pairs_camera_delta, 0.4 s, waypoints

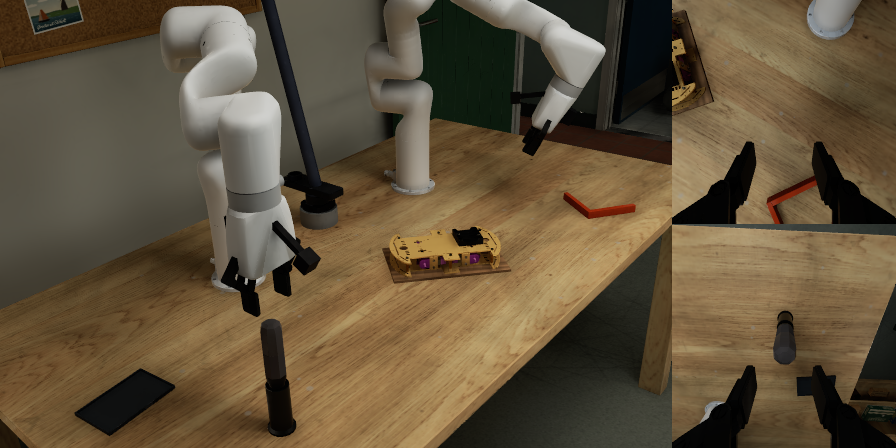R -105 102 1070, 6 89 45, -65 38 -66, 58. L 497 -208 1800, -39 78 49, 23 -43 87, 60. Camera 815, -6 -90 -44

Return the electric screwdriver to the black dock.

done
